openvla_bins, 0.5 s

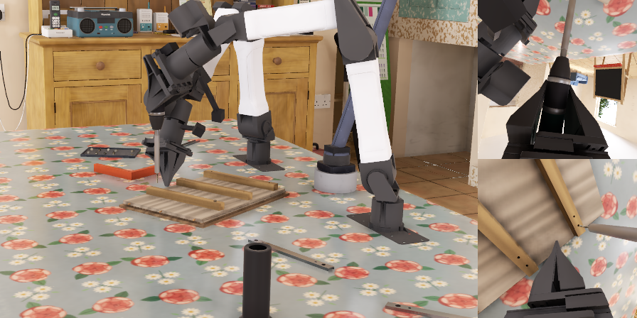R -158 50 1743, -26 94 -21, -73 -34 -60, 0. L -176 -110 1665, -74 45 49, -47 18 -87, 34. Camera 473, 2 -97 -22

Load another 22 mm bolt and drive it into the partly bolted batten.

127 128 127 127 128 129 2 126 129 128 129 127 130 83
